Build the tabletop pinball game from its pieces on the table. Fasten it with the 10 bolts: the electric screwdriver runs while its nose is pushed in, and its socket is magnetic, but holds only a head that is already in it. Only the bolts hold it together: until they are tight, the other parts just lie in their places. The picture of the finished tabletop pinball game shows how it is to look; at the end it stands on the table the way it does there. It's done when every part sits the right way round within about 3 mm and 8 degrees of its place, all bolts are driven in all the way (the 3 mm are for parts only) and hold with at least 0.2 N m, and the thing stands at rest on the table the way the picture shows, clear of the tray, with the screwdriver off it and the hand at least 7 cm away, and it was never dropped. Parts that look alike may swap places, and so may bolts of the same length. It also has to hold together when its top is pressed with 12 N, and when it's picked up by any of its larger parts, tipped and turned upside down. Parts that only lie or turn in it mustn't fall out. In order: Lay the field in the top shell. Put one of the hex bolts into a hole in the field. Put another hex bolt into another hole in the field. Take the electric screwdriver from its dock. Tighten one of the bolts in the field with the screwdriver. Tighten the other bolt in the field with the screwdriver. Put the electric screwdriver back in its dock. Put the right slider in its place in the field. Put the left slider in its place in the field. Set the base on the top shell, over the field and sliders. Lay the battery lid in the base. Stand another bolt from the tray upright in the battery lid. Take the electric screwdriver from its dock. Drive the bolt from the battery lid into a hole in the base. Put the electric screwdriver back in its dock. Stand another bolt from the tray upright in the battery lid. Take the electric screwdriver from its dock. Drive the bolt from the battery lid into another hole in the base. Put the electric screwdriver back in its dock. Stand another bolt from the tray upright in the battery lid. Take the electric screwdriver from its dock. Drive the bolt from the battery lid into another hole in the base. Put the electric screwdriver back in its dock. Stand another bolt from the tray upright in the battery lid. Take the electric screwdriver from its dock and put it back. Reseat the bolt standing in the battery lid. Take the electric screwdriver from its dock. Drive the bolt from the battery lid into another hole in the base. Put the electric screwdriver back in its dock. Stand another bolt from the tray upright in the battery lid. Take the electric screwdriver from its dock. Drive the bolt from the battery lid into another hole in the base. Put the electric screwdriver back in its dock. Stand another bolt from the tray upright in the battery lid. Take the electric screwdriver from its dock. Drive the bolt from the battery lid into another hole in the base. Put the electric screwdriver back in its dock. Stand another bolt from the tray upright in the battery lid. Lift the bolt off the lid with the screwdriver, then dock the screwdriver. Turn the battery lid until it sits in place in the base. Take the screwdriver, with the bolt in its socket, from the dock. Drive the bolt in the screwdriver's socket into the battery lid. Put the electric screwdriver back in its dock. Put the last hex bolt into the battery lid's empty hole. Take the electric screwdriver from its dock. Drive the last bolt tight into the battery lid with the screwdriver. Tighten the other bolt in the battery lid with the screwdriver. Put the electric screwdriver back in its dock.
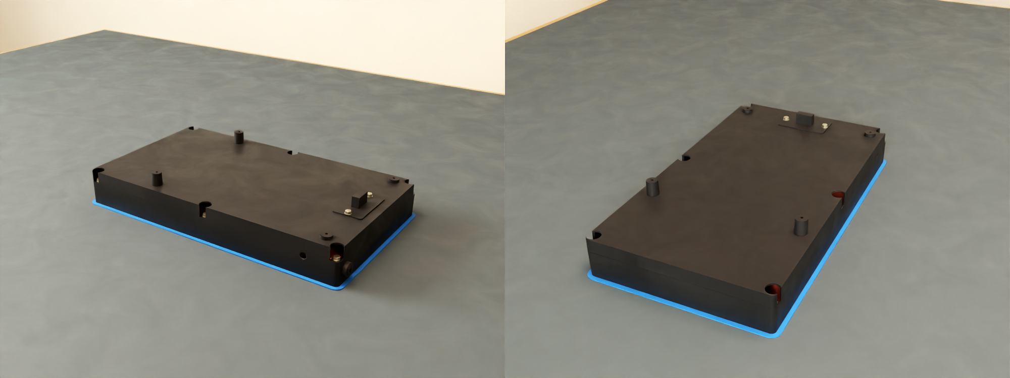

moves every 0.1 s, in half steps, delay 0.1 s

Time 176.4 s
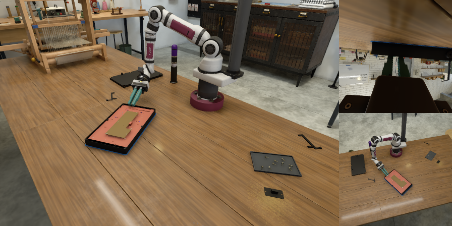C532 R460630475470540413595500468010

hold
hold
hold
hold
hold
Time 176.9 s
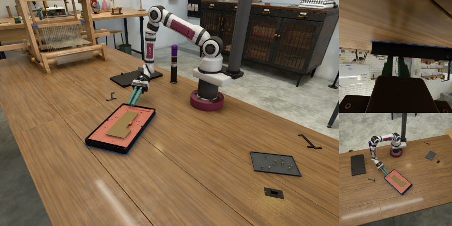C532 R460630475470540413595500468010

hold
hold
hold
hold
hold
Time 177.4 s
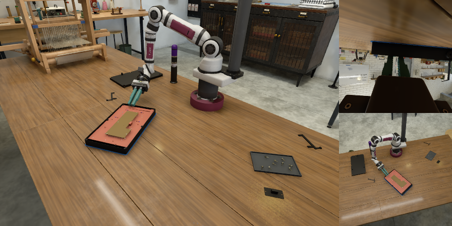C532 R460630475470540413595500468010

hold
hold
hold
hold
hold
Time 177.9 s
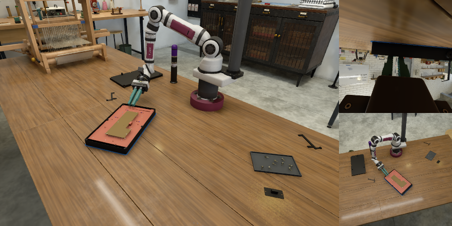C532 R460630475470540413595500468010

hold
hold
hold
hold
hold
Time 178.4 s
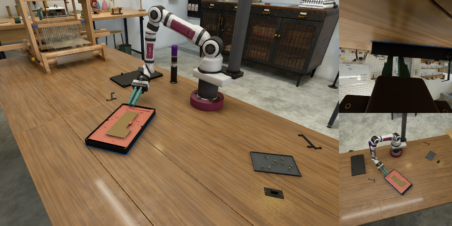C532 R460630475470540413595500468010

hold
hold
hold
hold
hold
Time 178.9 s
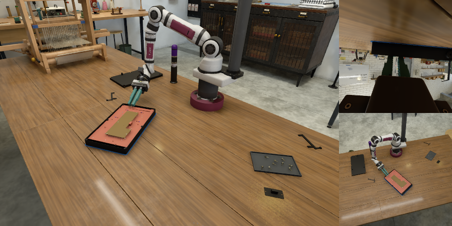C532 R460630475470540413595500468010

hold
hold
hold
hold
hold
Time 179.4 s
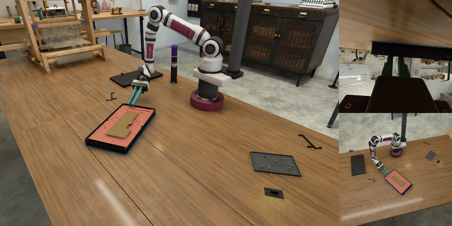C532 R460630475470540413595500468010

hold
hold
hold
hold
hold
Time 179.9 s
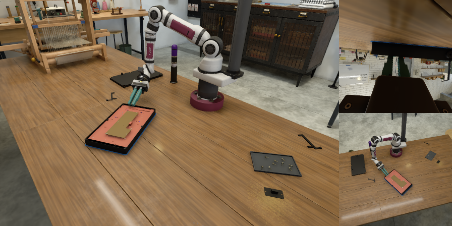C532 R460630475470540413595500468010

hold
hold
hold
hold
hold
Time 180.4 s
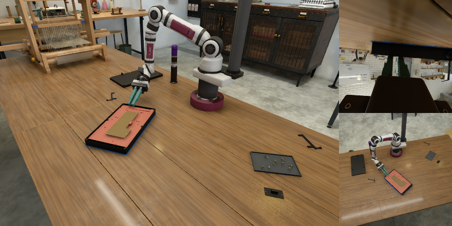C532 R460630475470540413595500468010

hold
hold
R501498503
R505490512
R509476518
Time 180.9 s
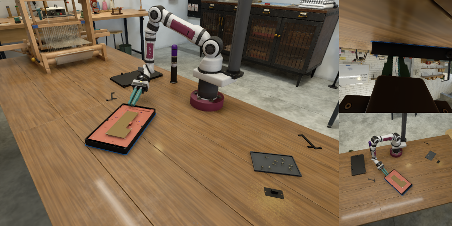C532 R460630475470540413595500468010

R510456512501496503500
R510446494502486505500
R514462464504464513500
R519484440504444522500
R522498430502436526500
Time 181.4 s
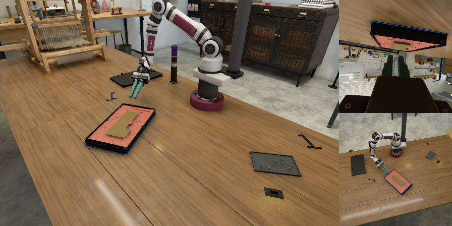C532 R463620474479541411598506480010

R526502428502436526500
R535502428502438526500
R541502429500438527500
R542500432498438526500
R543498434498438526500
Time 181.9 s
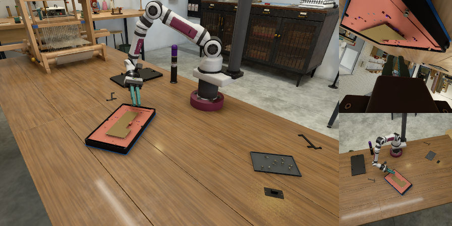C532 R472620455523544413588529538010

R545498433497438528500
R548498433495438527500
R550500433493438526500
R551500436493438526500
R554502438492438525500
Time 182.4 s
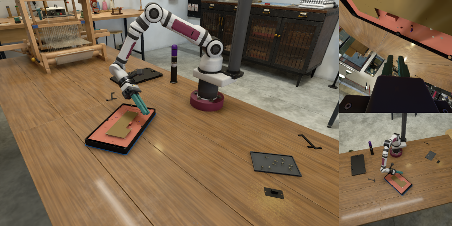C532 R484620437557553437542548577010

R560504441490438524500
R561504442490438524500
R563504443488438523500
R566504446486438522500
R570504451485440521500
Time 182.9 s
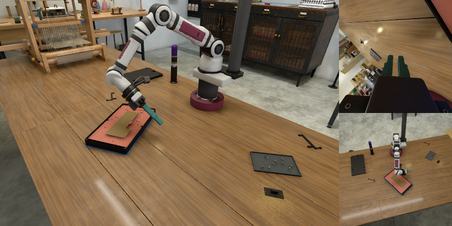C532 R500622421571564472480557579010

R571504453485440521500
R573506454485438521500
R577508454483438520500
R578508457481438519500
R578506461480440517500
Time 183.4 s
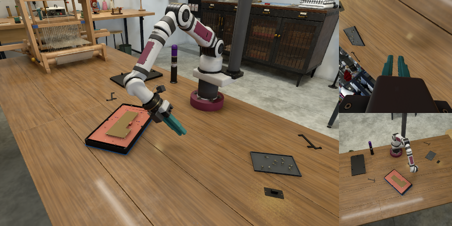C532 R519623408564577503429556543010

R576506465478440516500
R578506470478440516500
R582506472478438516500
R584504471478438513500
R583502473476438512500
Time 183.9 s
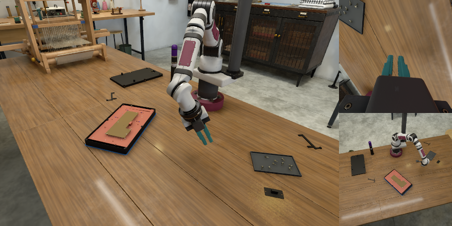C532 R541625398542589519412545484010

R586502477477438510500
R586502481477440510500
R585504487475440510500
R585506492474438507500
R584508494475438505500
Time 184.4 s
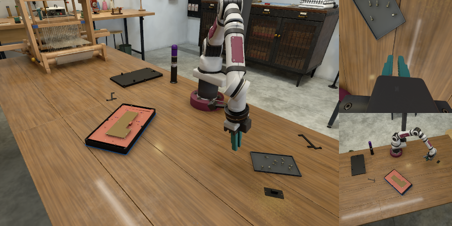C532 R564626392520597517435526429010

R584510498475440505500
R581510504476444503500
R573514506477450502500
R546526506487468500500
R519532503494486499500
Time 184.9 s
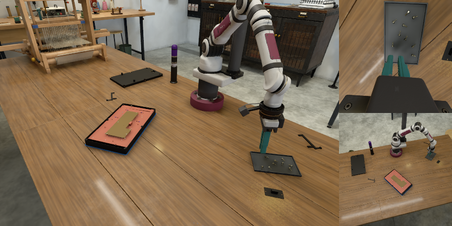C532 R587629391508600502483504402010

R504522500
hold
R500500500
hold
hold
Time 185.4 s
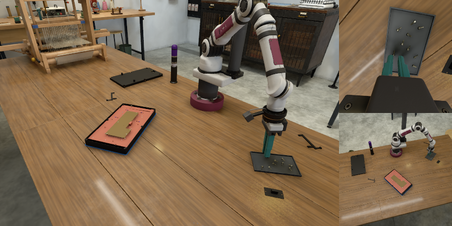C532 R590633391509600500489501401010

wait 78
R499502502
R500508504500504500500
R499514506500508500500
R497516505500508500500
R498516504500506500500
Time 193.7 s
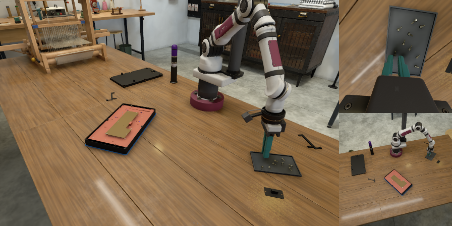C532 R589635392509600500485501401010

R499514502
R500510500
hold
R501502498
hold
R500502500
R500502500500500500490
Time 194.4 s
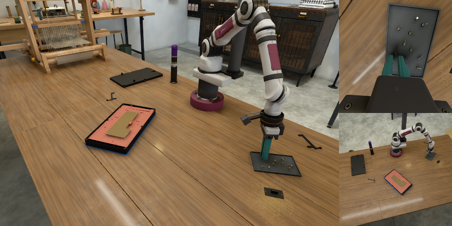C532 R589638392509600499483501401010

hold
hold
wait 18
R499498502
R497484501
R487470498500502504500
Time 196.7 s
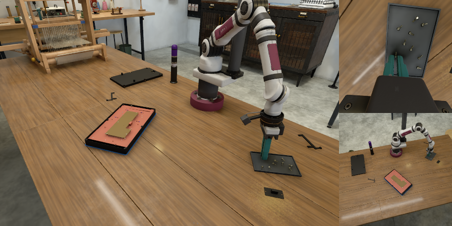C532 R589638392509600499483501401006

R451468491497504514500
R416476484494506524500
R400484480495508531500
R395488482496510534500
R391490485497510537500
